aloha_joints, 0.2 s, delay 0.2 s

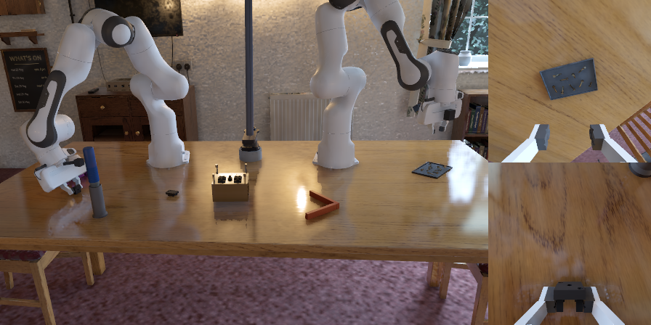R joints -16 30 -27 134 55 53 -167, 396 -607 20, 11 53 -84, 98 -20 0, 28. L joints -41 -15 -39 161 -18 32 -28, 143 719 166, 0 0 -100, -59 81 0, 46. Camera 1678 177 585, -93 -12 -34, -11 99 -4
[-0.724, -0.266, -0.683, 2.810, -0.316, 0.563, -0.491, 0.57, -0.276, 0.525, -0.469, 2.346, 0.955, 0.931, -2.918, 0.35]

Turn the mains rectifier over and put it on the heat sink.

[-0.724, -0.266, -0.683, 2.810, -0.316, 0.563, -0.491, 0.57, -0.138, 0.430, -0.498, 2.461, 0.922, 0.672, -2.819, 0.01]
